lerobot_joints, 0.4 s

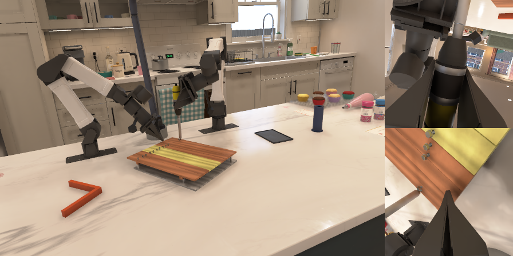R joints 79 -24 153 11 100 -79, 184 -34 53, 28 59 -76, -32 -69 -65, 0. L joints 35 -22 127 35 30 -45, 202 37 181, -24 -89 -38, 97 -26 -2, 32. Camera 1169 -317 412, -88 38 -30, 41 91 -7
{"right_j1.pos": 79.0, "right_j2.pos": -24.2, "right_j3.pos": 153.1, "right_j4.pos": 11.2, "right_j5.pos": 99.5, "right_j6.pos": -79.3, "right_grip.pos": 0, "left_j1.pos": 35.3, "left_j2.pos": -22.2, "left_j3.pos": 127.4, "left_j4.pos": 34.7, "left_j5.pos": 29.6, "left_j6.pos": -45.1, "left_grip.pos": 43}

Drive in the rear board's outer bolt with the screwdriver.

{"right_j1.pos": 79.0, "right_j2.pos": -24.2, "right_j3.pos": 153.1, "right_j4.pos": 11.2, "right_j5.pos": 99.5, "right_j6.pos": -79.3, "right_grip.pos": 0, "left_j1.pos": 35.4, "left_j2.pos": -22.5, "left_j3.pos": 127.7, "left_j4.pos": 34.8, "left_j5.pos": 29.6, "left_j6.pos": -45.5, "left_grip.pos": 29}
